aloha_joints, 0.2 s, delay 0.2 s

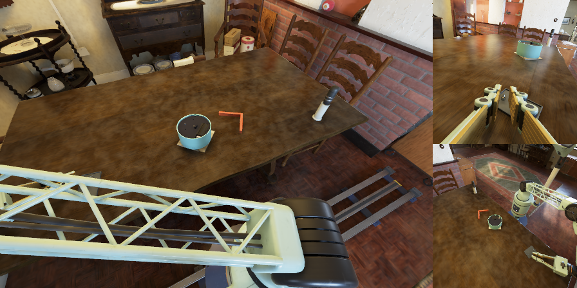R joints -64 67 70 -43 101 -30, 558 575 54, 31 -88 -35, -94 -34 0, 19. Torso joints 7. Base. Camera 48 180 670, 56 -25 -79, -41 -91 0
[-1.123, 1.171, 1.221, -0.746, 1.755, -0.517, 0.11, 0.007, 0.000, 0.000, 0.000]

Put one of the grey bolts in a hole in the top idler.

[-1.092, 1.192, 1.210, -0.717, 1.762, -0.495, 0.11, 0.007, 0.000, 0.000, 0.000]
